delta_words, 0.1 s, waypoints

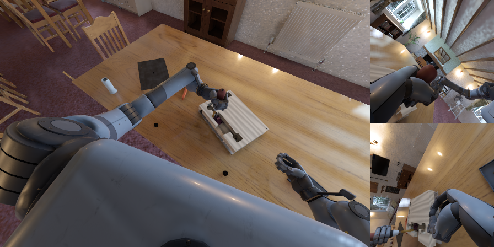R 378 527 122, -74 -1 67, 55 57 62, 0, tips 18 39 107, 24 50 109, 6 43 72, -13 41 64. L 151 431 288, 7 -4 -100, -100 3 -7, 0, tips 38 -59 105, 24 -37 71, 6 -36 70, -12 -32 65. Base. Head 21 62. Camera 648, 0 88 47, 100 0 0

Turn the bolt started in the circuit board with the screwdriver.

R right 0 tipaway 0t500500500i500500500m500500499r500500500 L up 1 ccw 1 tipleft 1t498495497i500493486m501490488r500489487 B500500500
